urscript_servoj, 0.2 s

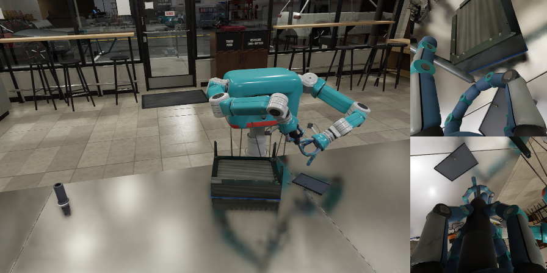R joints 90 29 -56 55 117 -92 -90, 527 -27 276, -29 54 -79, -65 50 58, 25, tips 0 -19 122, 18 0 122, 0 19 122, -19 0 122. L joints 55 47 -51 98 -74 48 -131, 486 50 152, 5 -85 -52, -99 -10 6, 0, tips 0 5 111, 76 0 122, 0 -6 111, -83 0 119. Torso joints 390. Base. Camera 1484 -544 793, -89 12 -45, 15 99 -3
servoj([1.5688, 0.5097, -0.9759, 0.9622, 2.0499, -1.6141, -1.5669]) # right
rq_move(204) # right
set_thumb([0.000, -0.019, 0.122]) # right
set_index([0.018, 0.000, 0.122]) # right
set_middle([0.000, 0.019, 0.122]) # right
set_ring([-0.019, 0.000, 0.122]) # right
servoj([0.9670, 0.8124, -0.8897, 1.7042, -1.2846, 0.8430, -2.2797]) # left
rq_move(255) # left
set_thumb([0.000, 0.005, 0.111]) # left
set_index([0.076, 0.000, 0.122]) # left
set_middle([0.000, -0.006, 0.111]) # left
set_ring([-0.083, 0.000, 0.119]) # left
set_torso([0.390])
set_base([0.000, 0.000, 0.0000])

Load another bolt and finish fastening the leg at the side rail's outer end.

servoj([1.5695, 0.5107, -0.9755, 0.9635, 2.0503, -1.6144, -1.5657]) # right
rq_move(234) # right
set_thumb([0.000, 0.006, 0.107]) # right
set_index([-0.014, 0.004, 0.100]) # right
set_middle([-0.002, -0.018, 0.094]) # right
set_ring([0.016, 0.004, 0.096]) # right
servoj([0.9725, 0.8045, -0.8863, 1.6850, -1.2586, 0.8685, -2.2835]) # left
set_thumb([0.000, 0.001, 0.108]) # left
set_middle([0.000, 0.002, 0.105]) # left
set_ring([-0.084, 0.000, 0.118]) # left
set_base([0.000, 0.000, 0.0001])
